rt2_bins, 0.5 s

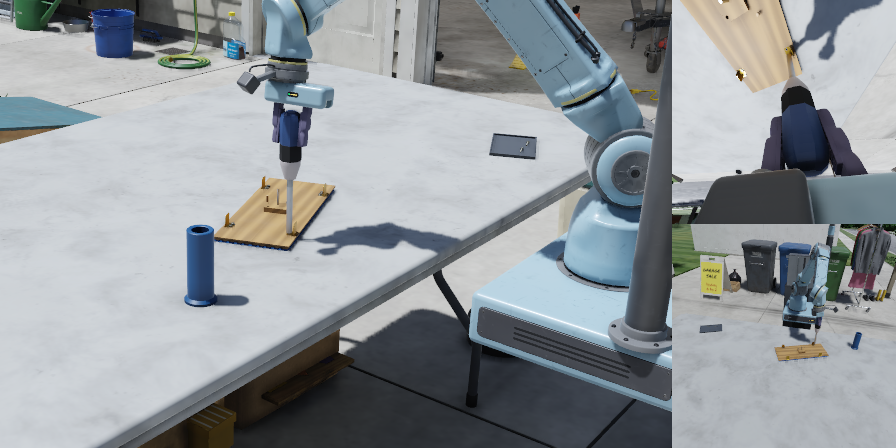R 571 170 179, -4 17 -98, -98 -21 0, 33. Base. Camera -459 1441 680, 54 -75 -37, -80 -60 4

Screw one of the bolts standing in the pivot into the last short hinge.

0 128 128 124 128 128 128 174 128 128 128
